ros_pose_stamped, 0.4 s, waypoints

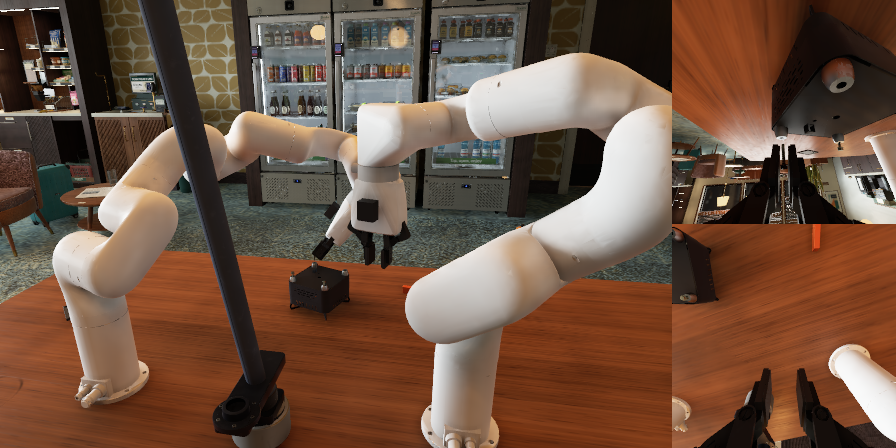R 237 -169 239, 0 -1 -100, -31 -95 0, 26. L 488 6 134, -7 62 -78, -100 -4 5, 8. Camera -569 -264 582, 92 20 -33, 21 -98 -2
right_pose: {position: {x: 0.2372, y: -0.1688, z: 0.2393}, orientation: {x: 0.987, y: -0.158, z: 0.001, w: 0.002}}
right_gripper: {position: 0.0264}
left_pose: {position: {x: 0.4879, y: 0.0064, z: 0.1342}, orientation: {x: -0.674, y: 0.662, z: 0.254, w: 0.209}}
left_gripper: {position: 0.0082}

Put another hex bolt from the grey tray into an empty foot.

right_pose: {position: {x: 0.2371, y: -0.1687, z: 0.2393}, orientation: {x: 0.987, y: -0.158, z: 0.001, w: 0.002}}
left_pose: {position: {x: 0.4874, y: 0.0067, z: 0.1309}, orientation: {x: -0.673, y: 0.662, z: 0.254, w: 0.209}}
left_gripper: {position: 0.0004}
